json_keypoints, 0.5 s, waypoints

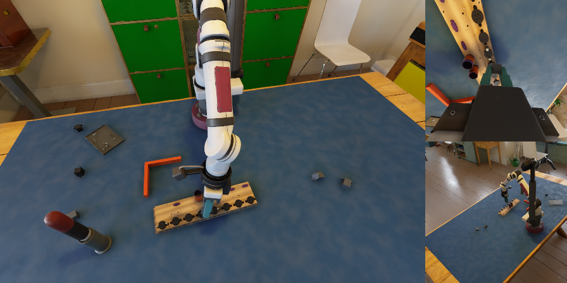R 444 -89 76, 10 -20 -98, 97 -20 14, 20. Camera 654 -95 614, -63 9 -77, 18 98 -3
{"arm": {"points": [431.5, -65.9, 192.9, 424.7, -85.5, 73.0, 463.0, -93.4, 78.7]}}

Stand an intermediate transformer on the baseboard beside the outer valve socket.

{"arm": {"points": [418.0, -101.9, 198.9, 429.1, -95.8, 79.2, 446.5, -105.2, 82.0]}}
